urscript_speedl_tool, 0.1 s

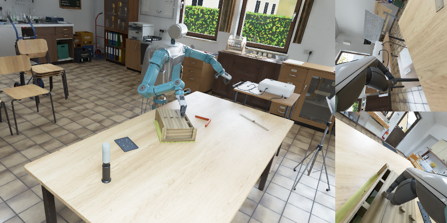R 171 715 1579, 2 100 -8, 19 -9 -98, 0, tips 15 41 123, 17 52 124, 6 44 66. L 619 659 2260, 13 86 49, -99 6 16, 0, tips 10 -47 122, 18 -44 122, 7 -45 62. Base. Camera 841, 4 40 91, 100 -10 0

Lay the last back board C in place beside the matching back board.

speedl(in_tool([0.000, 0.000, 0.000, 0.00, 0.00, 0.00]), a=5) # right
rq_move(229) # right
set_thumb([0.000, 0.000, 0.000]) # right
set_index([0.000, 0.000, 0.000]) # right
set_middle([0.000, -0.010, 0.003]) # right
speedl(in_tool([0.000, 0.000, 0.000, 0.00, 0.00, 0.00]), a=5) # left
rq_move(254) # left
set_thumb([0.000, 0.000, 0.000]) # left
set_index([0.000, 0.000, 0.000]) # left
set_middle([0.000, 0.000, 0.000]) # left
set_base([0.000, 0.000, 0.00])
